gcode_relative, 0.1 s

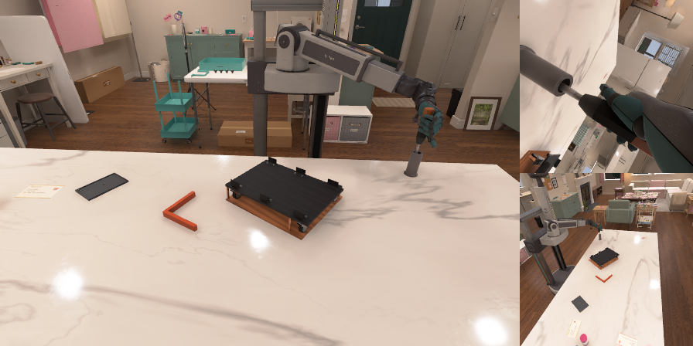R 529 426 183, 59 -75 -29, 77 63 -8, 0, tips 65 96 79, 21 41 86, 5 33 79, -11 31 73, -28 39 72. Base. Camera 1474 -27 573, -85 -8 -52, -9 100 -1

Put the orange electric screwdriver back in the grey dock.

G91 G1 X0.2 Y-0.2 Z-7.2
